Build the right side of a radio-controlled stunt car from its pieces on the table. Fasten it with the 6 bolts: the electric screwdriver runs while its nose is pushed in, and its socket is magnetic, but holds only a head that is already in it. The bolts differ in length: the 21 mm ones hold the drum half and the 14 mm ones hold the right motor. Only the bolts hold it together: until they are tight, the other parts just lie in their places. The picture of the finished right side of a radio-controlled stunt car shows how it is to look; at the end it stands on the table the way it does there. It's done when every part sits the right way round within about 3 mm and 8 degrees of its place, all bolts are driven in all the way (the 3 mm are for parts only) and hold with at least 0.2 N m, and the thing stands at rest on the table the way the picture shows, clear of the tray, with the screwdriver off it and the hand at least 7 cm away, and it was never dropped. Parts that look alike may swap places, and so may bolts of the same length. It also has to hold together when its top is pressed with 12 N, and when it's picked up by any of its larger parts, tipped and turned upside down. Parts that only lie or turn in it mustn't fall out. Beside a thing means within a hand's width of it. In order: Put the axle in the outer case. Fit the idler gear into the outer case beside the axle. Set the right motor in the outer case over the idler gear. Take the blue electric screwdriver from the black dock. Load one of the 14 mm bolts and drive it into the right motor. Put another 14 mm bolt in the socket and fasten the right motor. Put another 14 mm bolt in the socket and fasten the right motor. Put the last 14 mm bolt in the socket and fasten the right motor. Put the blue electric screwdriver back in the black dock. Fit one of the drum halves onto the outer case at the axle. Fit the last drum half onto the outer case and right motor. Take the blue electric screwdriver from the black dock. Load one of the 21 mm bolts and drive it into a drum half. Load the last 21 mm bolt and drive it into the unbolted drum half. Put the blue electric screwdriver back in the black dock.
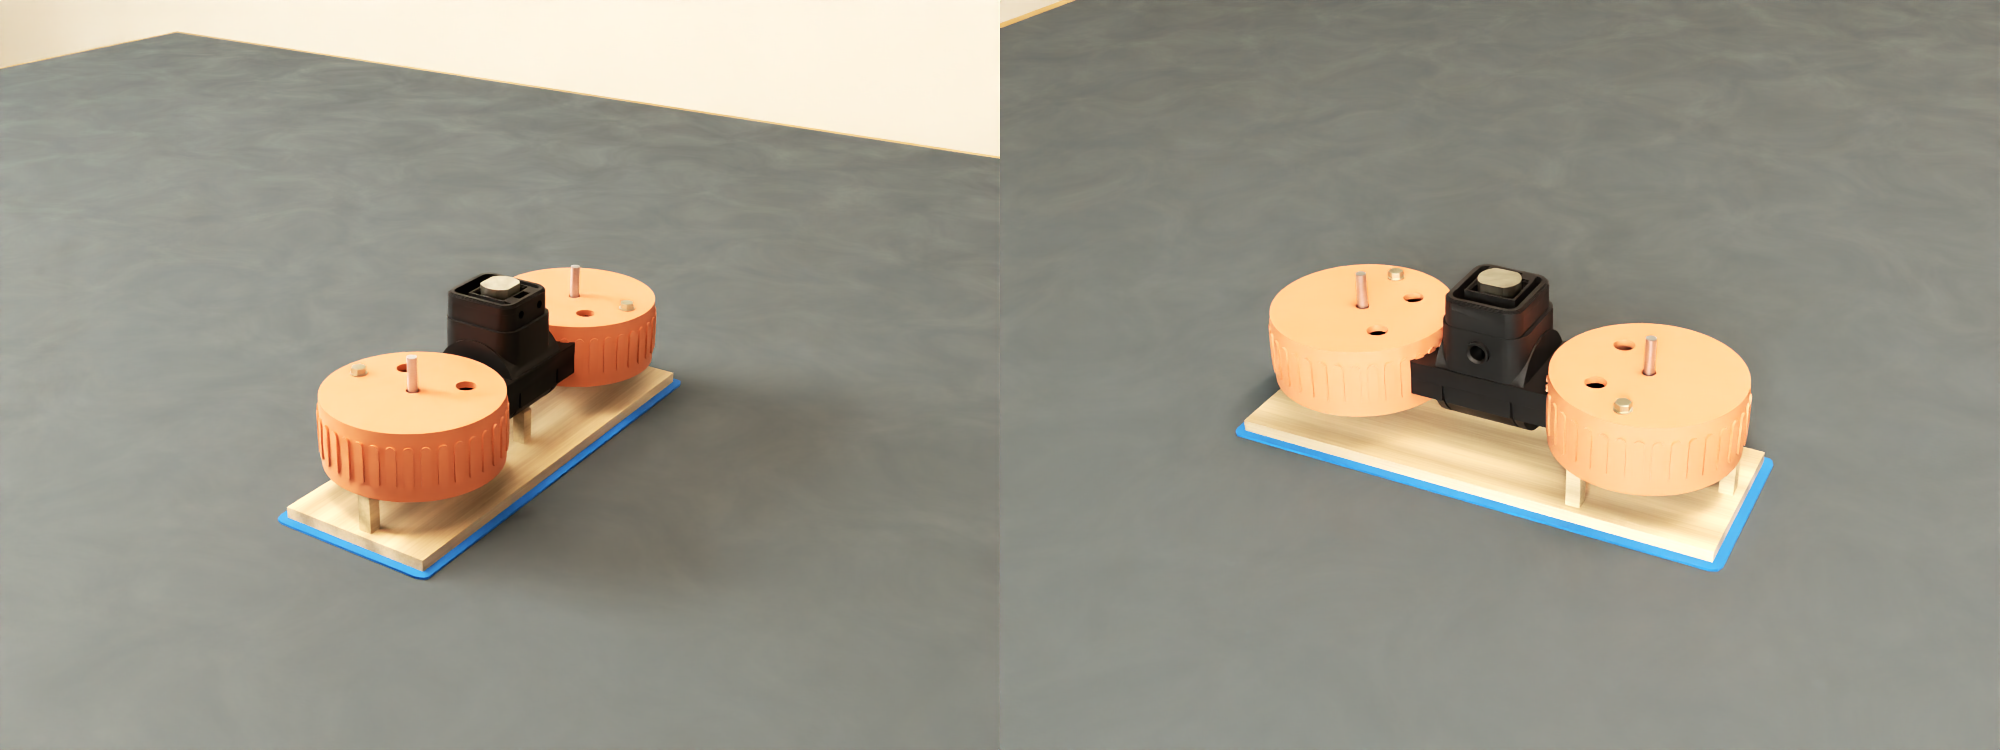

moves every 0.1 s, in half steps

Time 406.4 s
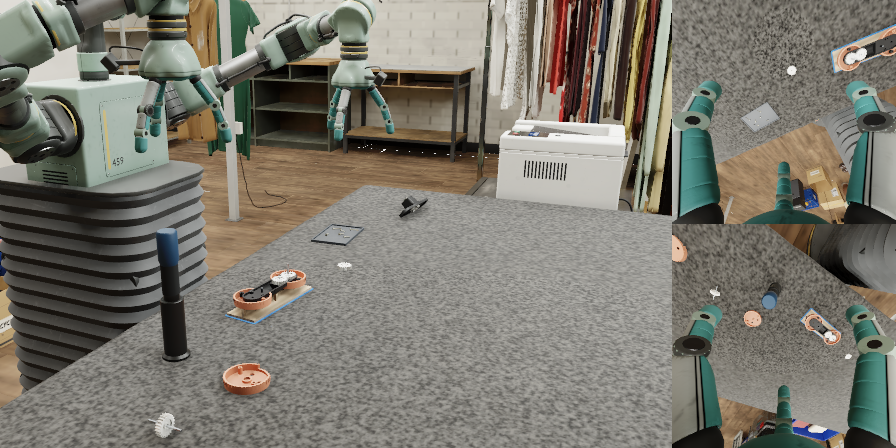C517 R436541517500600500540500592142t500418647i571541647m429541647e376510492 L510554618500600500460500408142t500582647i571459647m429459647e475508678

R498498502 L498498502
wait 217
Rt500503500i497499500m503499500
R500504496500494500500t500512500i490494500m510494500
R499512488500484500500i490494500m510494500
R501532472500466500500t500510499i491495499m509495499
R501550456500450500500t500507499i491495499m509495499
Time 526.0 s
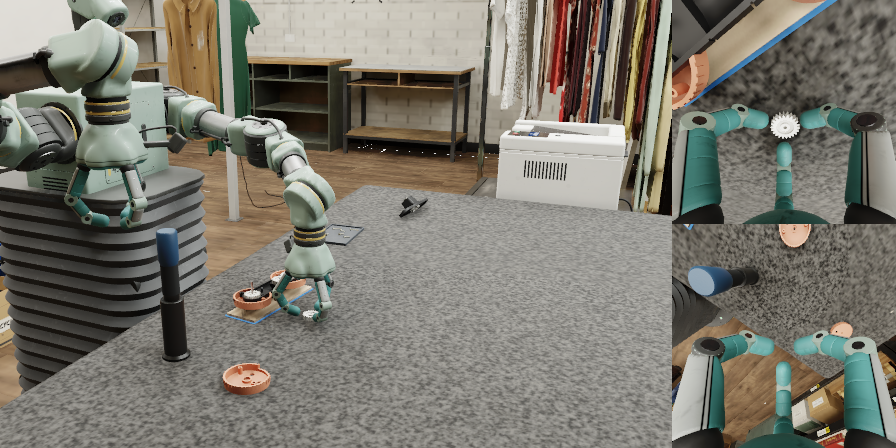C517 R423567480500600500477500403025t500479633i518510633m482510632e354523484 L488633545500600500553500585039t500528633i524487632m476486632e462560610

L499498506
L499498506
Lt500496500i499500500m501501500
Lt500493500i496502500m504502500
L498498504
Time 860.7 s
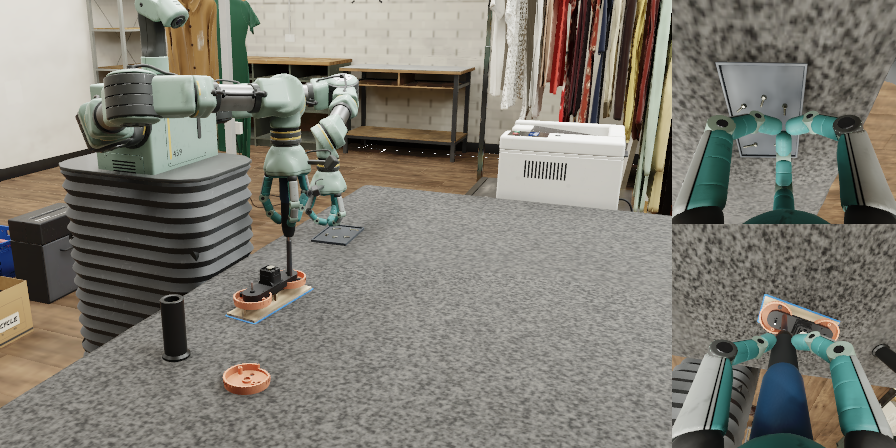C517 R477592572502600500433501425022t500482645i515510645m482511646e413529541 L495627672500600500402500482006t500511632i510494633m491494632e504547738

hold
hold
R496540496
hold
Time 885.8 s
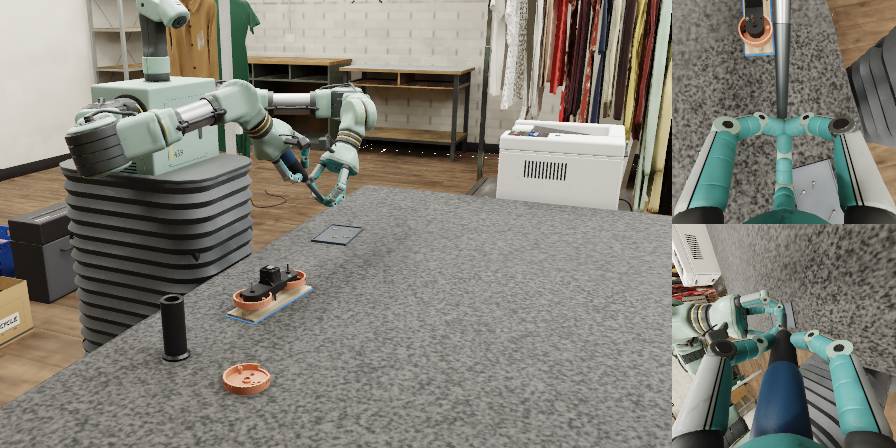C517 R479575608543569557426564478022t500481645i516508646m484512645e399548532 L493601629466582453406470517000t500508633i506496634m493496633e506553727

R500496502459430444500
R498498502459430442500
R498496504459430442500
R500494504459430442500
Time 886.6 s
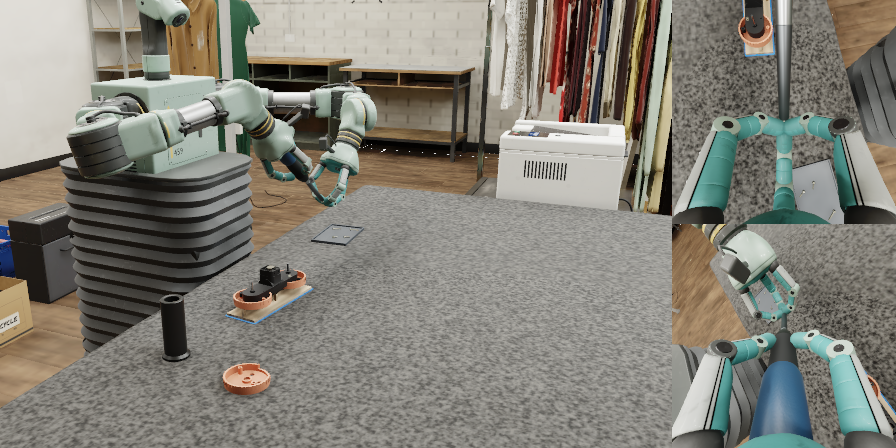C517 R479575608541569560501565424022t500481645i516508646m484512646e399548532 L493601629466582453406470517000t500508633i506496634m493496633e506553727

R498498502517530524500
R498498500531554545500
R498498502538566552500m529480478e500496500
R498498502540570554500
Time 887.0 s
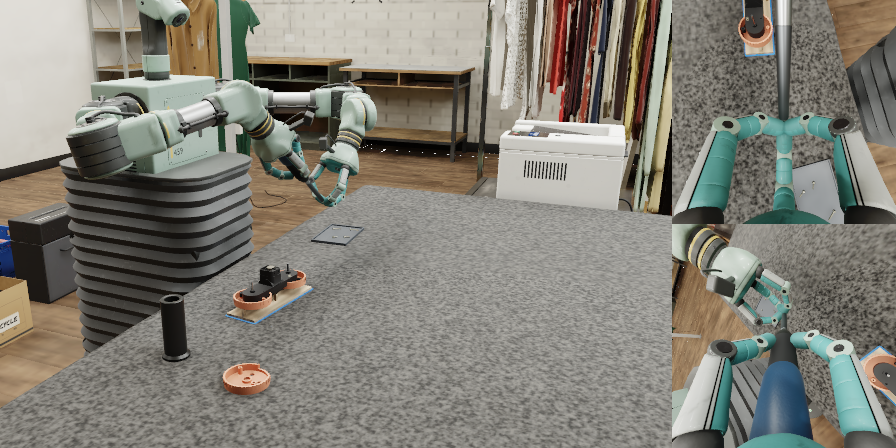C517 R479575608542569559470572437022t500481645i516508646m484512645e399548532 L494601629466582453406470517000t500508633i506496634m493496633e506553727

R498498502541570556500
R498500502541570556500
R498500502541570558500
R498500502541570558500
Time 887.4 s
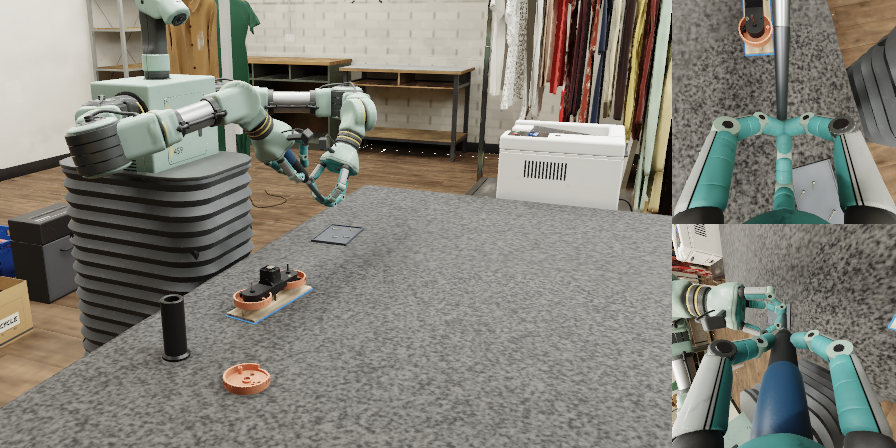C517 R479575608544569558432567471022t500481645i516508646m484512645e399548532 L494601629466582453406471517000t500508633i506496634m493496633e506553727

R496498502534558549500
R496496500522538532500
R494492499m528479478
R493486495
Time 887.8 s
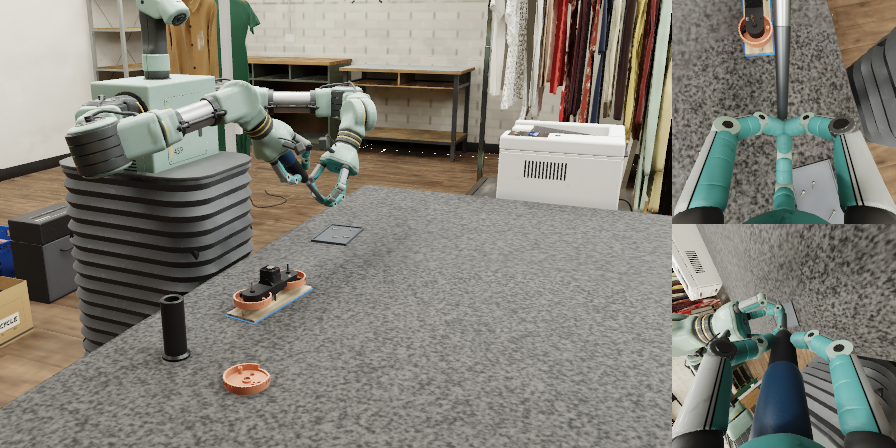C517 R479575608543570557417556495022t500481645i516508646m484512645e399548532 L493600629466582453406470517000t500508633i506496634m493496633e506553727

R491482491500500500500
R489480489495494494500
R489480489490484487500
R487480491481472476500
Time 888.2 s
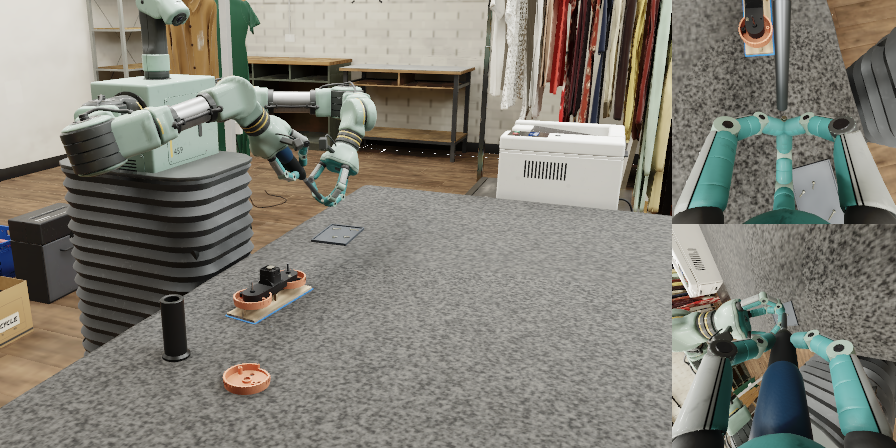C517 R477573606543570557419558490022t500481645i516508646m484512645e397547531 L493600629466582453406471517000t500508633i506496634m493496633e506553727

R487482491476460466500 L498500502
R487482493471452461500
R487484493474452465500
R491488495481462478500
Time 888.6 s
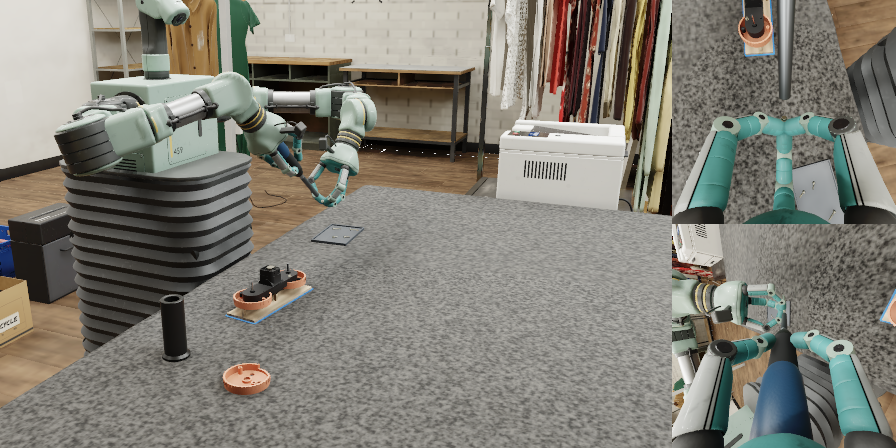C517 R476571605543569558437569464022t500481645i516508646m484512645e395547531 L493601629466582453406471517000t500508633i506496634m493496633e506553727

R494490497489474491500
R496494500
hold
hold
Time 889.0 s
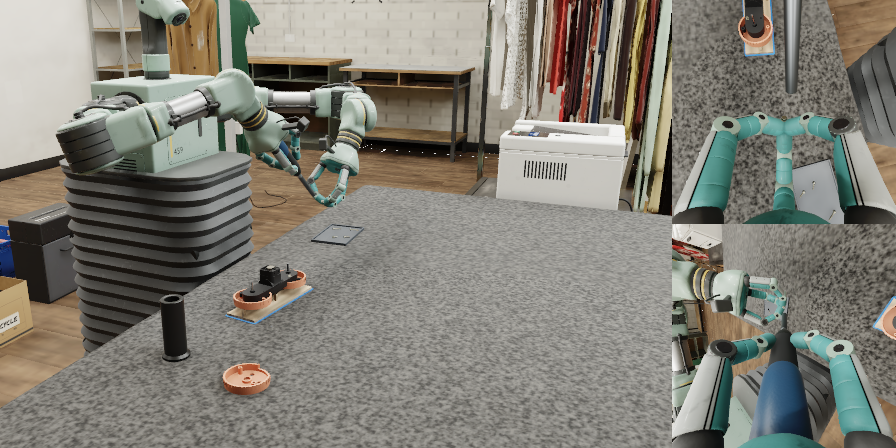C517 R475571604539570559442569457022t500481645i516508646m484512645e396546531 L494601629466582453406470517000t500508633i506496634m493496633e506553727

hold
hold
hold
hold
hold
hold
hold
hold
Ri470485479
hold
hold
hold
hold
hold
hold
hold
Ri471484479
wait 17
R498496502502504502500
R500498504505508506500
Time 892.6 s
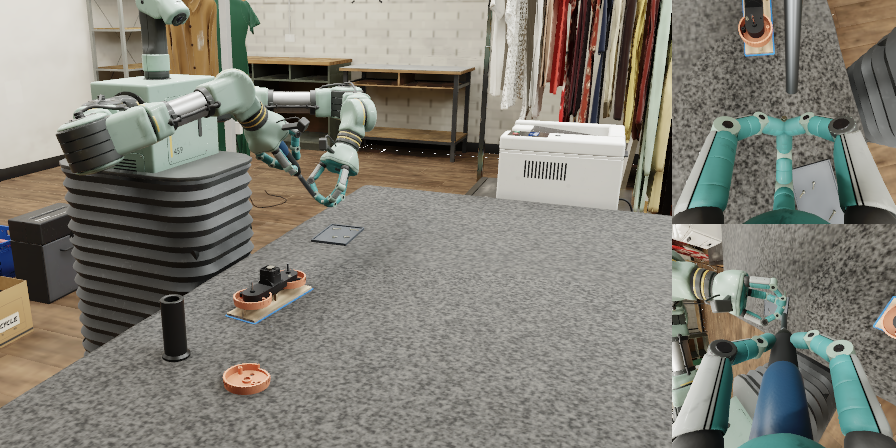C517 R475571604539570559441569457022t500481645i516508646m484512645e396546531 L493601629466582453406471517000t500508633i506496634m493496633e506553727

R503500506510520515500
R505502507515532526500e511494505
R509504507522542536500
R511506509527550541500
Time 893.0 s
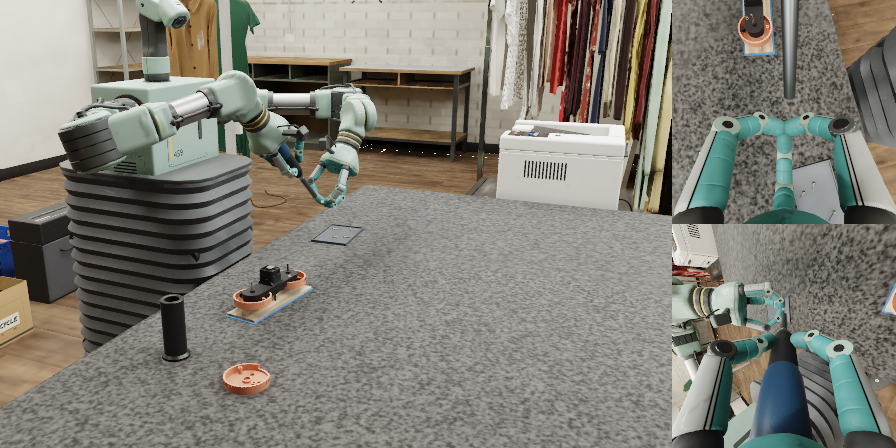C517 R476572605539571559426563474022t500481645i516508646m484512645e397546531 L493601629466582453406470517000t500508633i506496634m493496633e506554727

R513504509529554545500
R511504509529556545500
R511506509525552541500
R509506509522542534500
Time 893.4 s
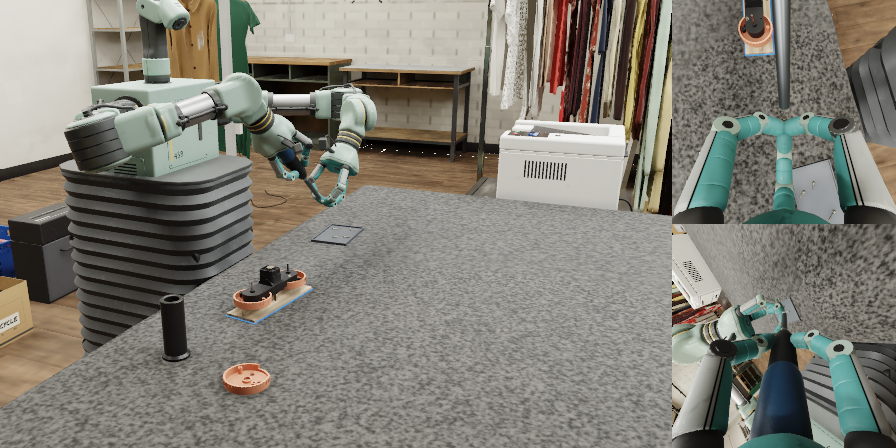C517 R478573606540571558411545506022t500481645i516508646m484512645e399546532 L493601629466582453406471517000t500508633i506496634m493496633e506554727

R507506509515530524500
R505506509
R503504508 L498496502
R501502508
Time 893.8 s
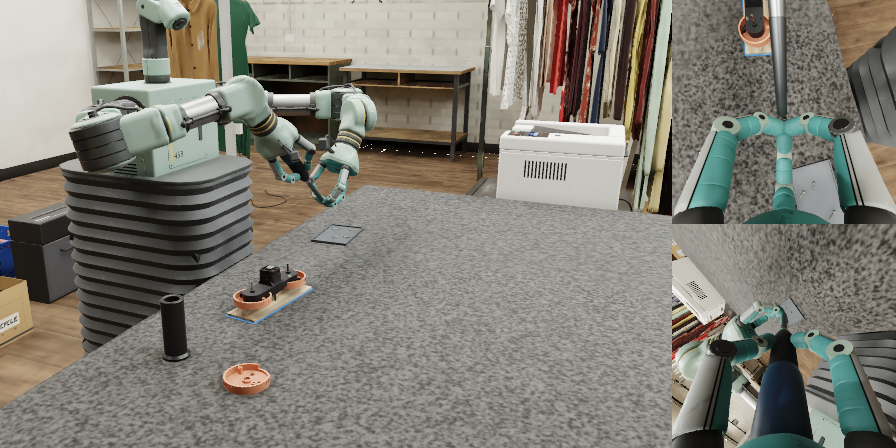C517 R480574607539571558409537517022t500481645i516508646m484512645e400546533 L493601629466582453406471517000t500508633i506496634m493496633e506554727

R499500506493486489500
R496500504483466472500
R496498504471446455500
R496496504466436448500
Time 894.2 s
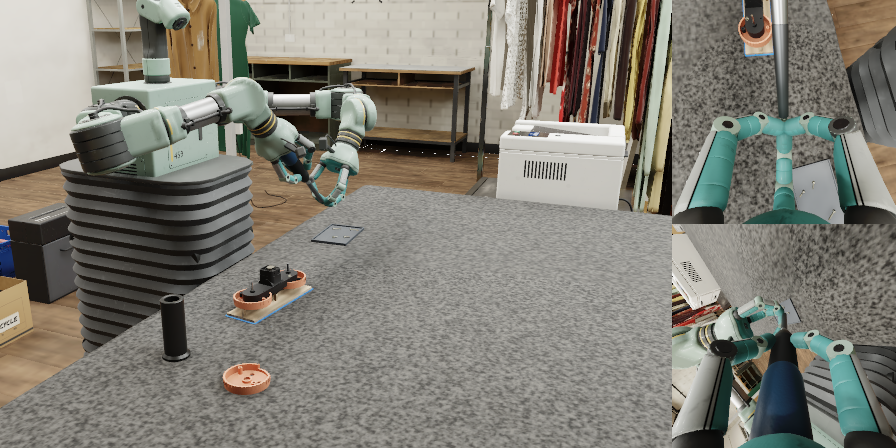C517 R480575607540571558414550497022t500481645i516508646m484512645e401547533 L493601629466582453406470517000t500508633i506496634m493496633e506554727

R499494506463432444500
R500494504463432444500
R502494504463430442500e506498501
R502494502463430442500
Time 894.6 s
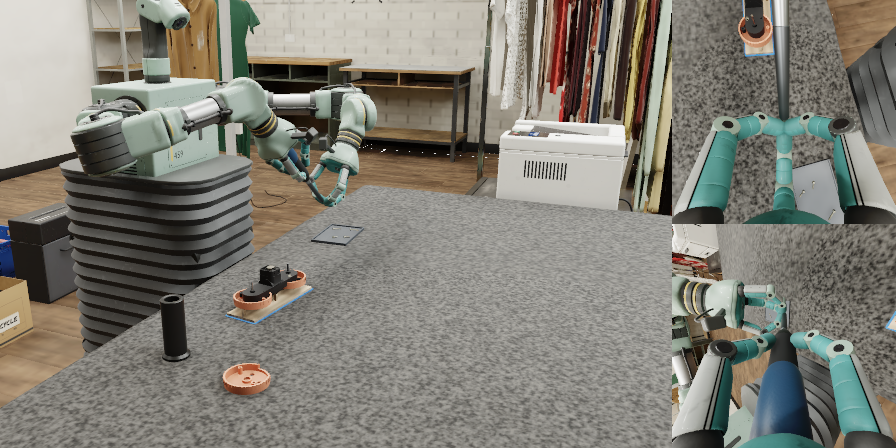C517 R480575608540571559436567463022t500481645i516508646m484512645e401548533 L493601629466582453406470517000t500508633i506496634m493496633e506554727

R502496500463428442500
R498500500461430442500i471485479
R496498500461430442500
R494496505463430442500
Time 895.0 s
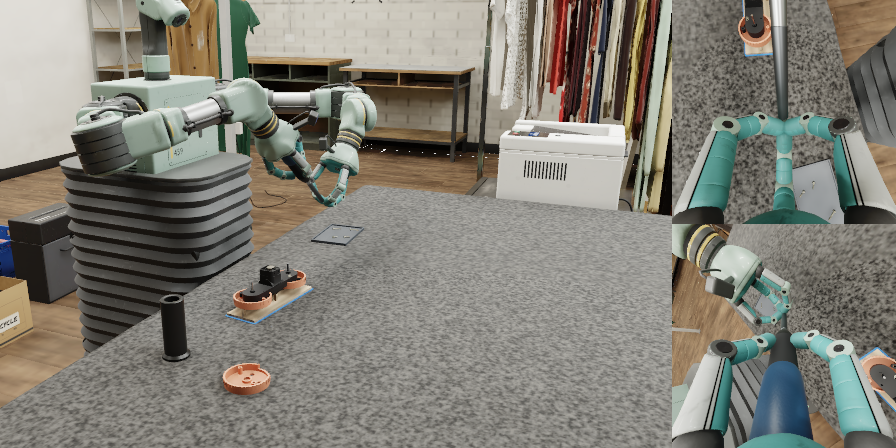C517 R480575608539570560478570432022t500481645i516508646m484512645e401547533 L494601629466582453406471517000t500508633i506496634m493496633e506553727

R496494504478458466500
R497494506500500500500
R500494504520538530500
R500496502532558549500
